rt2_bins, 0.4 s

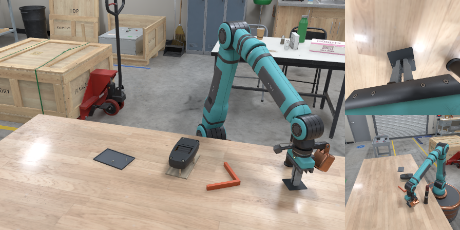R 587 385 38, 0 0 -100, -92 -39 0, 7. Camera 1648 192 787, -87 -23 -44, -26 97 1

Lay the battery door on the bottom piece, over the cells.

0 122 70 163 127 128 110 255
